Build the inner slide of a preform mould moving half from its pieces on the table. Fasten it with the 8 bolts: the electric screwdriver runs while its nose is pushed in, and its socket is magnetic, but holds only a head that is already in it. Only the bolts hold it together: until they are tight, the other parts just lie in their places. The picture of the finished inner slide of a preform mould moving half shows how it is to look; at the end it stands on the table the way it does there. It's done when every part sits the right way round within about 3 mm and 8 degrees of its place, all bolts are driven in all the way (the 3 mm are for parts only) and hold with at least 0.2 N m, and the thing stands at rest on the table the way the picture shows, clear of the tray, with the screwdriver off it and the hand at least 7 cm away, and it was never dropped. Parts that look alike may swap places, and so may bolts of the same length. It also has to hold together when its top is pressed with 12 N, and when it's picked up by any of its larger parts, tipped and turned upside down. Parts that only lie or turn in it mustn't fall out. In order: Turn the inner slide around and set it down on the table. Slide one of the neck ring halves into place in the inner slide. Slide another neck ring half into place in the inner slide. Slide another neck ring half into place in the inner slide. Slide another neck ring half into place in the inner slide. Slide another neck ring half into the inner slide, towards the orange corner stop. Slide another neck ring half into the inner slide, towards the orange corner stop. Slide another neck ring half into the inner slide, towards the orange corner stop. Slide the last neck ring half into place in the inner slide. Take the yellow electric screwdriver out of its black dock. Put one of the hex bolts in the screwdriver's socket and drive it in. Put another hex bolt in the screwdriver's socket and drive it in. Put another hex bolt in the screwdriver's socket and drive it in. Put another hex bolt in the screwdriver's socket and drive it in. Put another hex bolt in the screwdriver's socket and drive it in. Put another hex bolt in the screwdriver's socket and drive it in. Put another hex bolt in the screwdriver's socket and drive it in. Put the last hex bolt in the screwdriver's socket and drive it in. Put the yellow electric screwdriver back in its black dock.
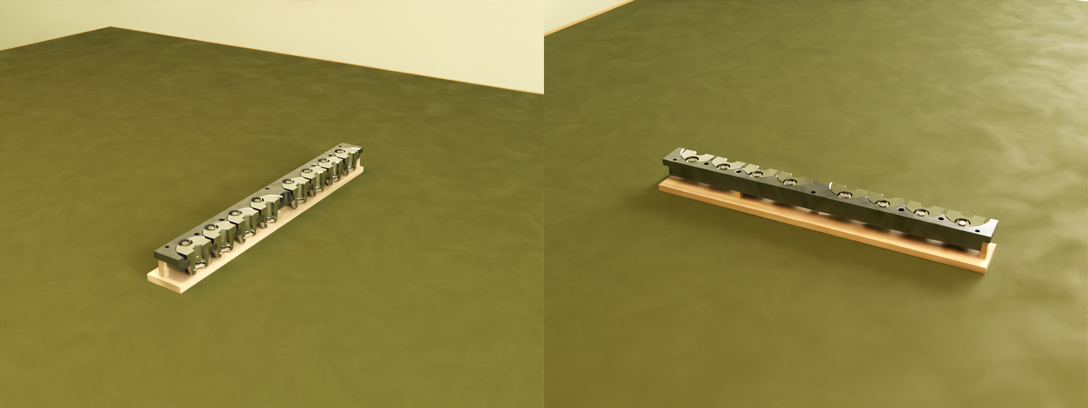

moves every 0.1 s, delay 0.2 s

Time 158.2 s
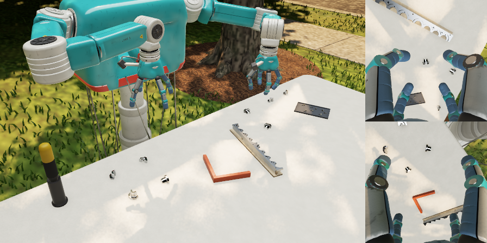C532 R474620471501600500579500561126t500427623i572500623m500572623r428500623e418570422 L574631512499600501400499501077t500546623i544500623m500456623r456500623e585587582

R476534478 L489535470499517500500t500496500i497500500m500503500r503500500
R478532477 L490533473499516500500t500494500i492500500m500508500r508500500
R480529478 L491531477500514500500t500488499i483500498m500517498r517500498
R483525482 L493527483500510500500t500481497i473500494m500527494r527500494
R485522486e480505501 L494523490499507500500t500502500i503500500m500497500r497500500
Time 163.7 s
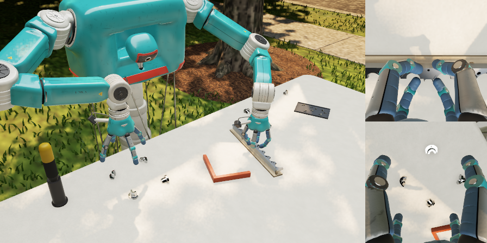C532 R454651451501600500579500562126t500427623i572500623m500572623r428500623e390582422 L569675492500600498409501541029t500522623i516500618m500479623r474500624e575607563

Lm500502500r508500499
Lt500497499i506500504m500505498r507500497
Lt500493497i501500502m500510496r512500495
Li500500502m500511495r513500495
L501507503t500492497i498500502m500512495r514500494
L501502503t500492497i497500501m500513494r515500494
L501496504t500491496i496500501m500515493r517500493
L501487504501499500500
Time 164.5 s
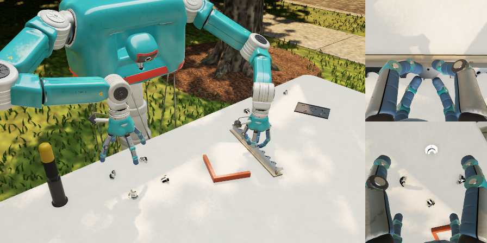C532 R454651451501600500579500562126t500427623i572500623m500572623r428500623e390582422 L569675492500600499409501541025t500521623i515500618m500483623r476500624e575607563

L500481504501495500500t500497499i503500502m500504498r507500497
L497480504500488500500t500497500i501500501m500506498r507500498
R499498501 L494488505500482500500t500498500i499500500m500502500r503500500
R500499500 L501501500500503500500t500496499i496500499m500504499r504500499
L503504497t500495499i494500498m500506498r506500498
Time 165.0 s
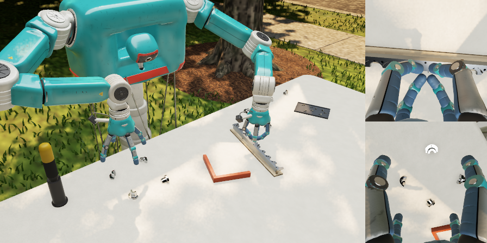C532 R454651451501600500579500562126t500427623i572500623m500572623r428500623e390582422 L568669494500600500403500525008t500514620i514500620m500492619r489500619e577604565

Lt500495498i493500497m500507497r507500497
Lt500495498i493500497m500508496r508500496
Lt500495498i493500497m500509496r509500496
Lt500495498i492500497m500510495r510500495
Lt500495498i492500496m500511494r511500494
L499493501t500498499i494500498m500507496r508500496
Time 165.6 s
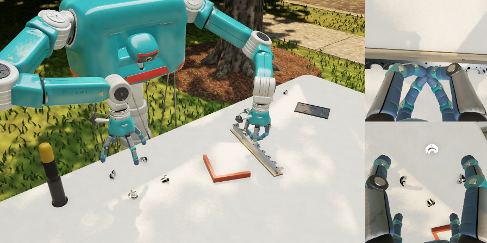C532 R454651450501600500579500562126t500427623i572500623m500572623r428500623e390582422 L569670493500600500406500535000t500508619i509500618m500496619r492500619e576604564

L499486501t500503502i501500501m500498500r501500500
R499498501 L500480501t500516504i514500504m500482504r485500503
L500478501t500519504i518500504m500478504r482500504
L500481500t500514502i514500503m500483503r485500502
L500487500t500514501i516500502m500482502r483500502
